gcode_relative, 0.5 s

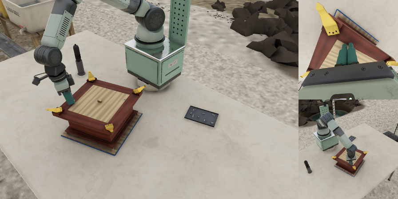R 518 -13 926, -13 7 -99, -43 -90 0, 6. Camera 862 762 1583, -56 -52 -64, -68 73 0

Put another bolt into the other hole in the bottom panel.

G91 G1 X0.0 Y0.3 Z-4.6 A0.0 B0.0 C0.0 S0.0
